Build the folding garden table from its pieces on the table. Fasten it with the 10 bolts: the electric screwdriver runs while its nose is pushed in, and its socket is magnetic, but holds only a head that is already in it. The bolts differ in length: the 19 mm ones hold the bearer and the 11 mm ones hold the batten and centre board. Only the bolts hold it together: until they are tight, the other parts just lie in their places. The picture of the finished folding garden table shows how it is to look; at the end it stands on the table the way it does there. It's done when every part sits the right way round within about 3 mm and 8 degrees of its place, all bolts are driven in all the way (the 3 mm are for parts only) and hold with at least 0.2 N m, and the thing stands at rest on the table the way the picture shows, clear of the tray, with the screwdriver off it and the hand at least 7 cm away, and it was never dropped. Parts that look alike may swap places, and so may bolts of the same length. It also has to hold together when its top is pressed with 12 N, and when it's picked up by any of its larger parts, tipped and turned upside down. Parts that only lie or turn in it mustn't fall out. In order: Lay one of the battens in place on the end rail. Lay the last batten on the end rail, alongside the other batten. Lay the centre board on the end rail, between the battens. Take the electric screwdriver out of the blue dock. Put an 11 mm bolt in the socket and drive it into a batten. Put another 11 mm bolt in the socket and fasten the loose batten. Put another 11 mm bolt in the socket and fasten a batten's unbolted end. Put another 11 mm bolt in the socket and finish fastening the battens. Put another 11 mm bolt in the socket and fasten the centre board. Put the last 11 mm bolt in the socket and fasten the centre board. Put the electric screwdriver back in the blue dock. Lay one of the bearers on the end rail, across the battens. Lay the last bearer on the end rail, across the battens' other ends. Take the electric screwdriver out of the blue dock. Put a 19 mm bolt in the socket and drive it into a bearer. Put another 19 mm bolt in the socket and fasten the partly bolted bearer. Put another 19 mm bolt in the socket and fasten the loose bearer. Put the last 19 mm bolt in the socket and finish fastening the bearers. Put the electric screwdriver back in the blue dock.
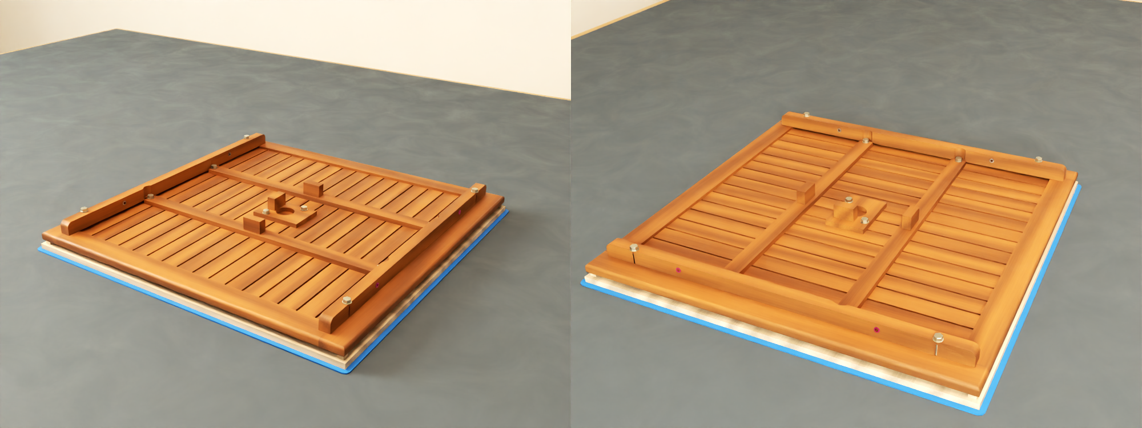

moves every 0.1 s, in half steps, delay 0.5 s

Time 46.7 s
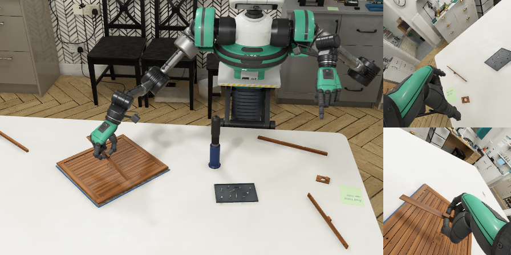C532 R420732570500600501426501432003t517533607i519557608m506545563r490543556l478542551e460701667 L608681572500600500510500600072t515512623i515395624m506456575r490460568l479462563e668679639

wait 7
R499500502 L497498501
R491504506 L489492502501502503500
R482510512 L474484507501504506500
R467524522498502499500 L452472512501508510500
R459536526 L431462518500510514500
R462546525 L416458519498512518500
R475550517500502500500 L407462523498512518500
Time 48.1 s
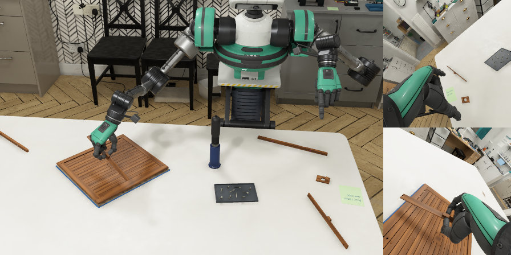C532 R420732570500600501426501432003t518533607i519557608m506545563r490543556l478542551e460701667 L608681572500600500510500600072t515512623i515394624m506456575r490460566l478461560e668679639

R486548510 L402474527499510516500
R497544505 L401486531499508516500
R499532502 L404496538497506515500
R502522501 L406504542496504514500
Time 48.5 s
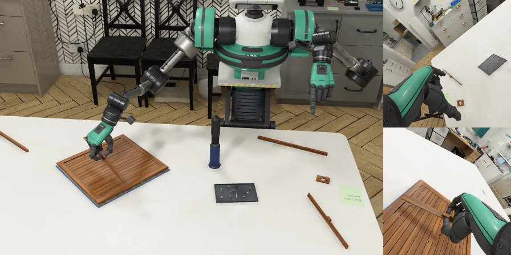C532 R415736574501600500426501433003t518533607i519557608m506545563r490543556l478542551e459702670 L599676574494600500514500599072t515512623i515394624m506456575r490460566l478461560e664679634

R500510500 L407512547494502513500
L408518550494500513500
L410524554494498513500
L413526553492496512500e455516492
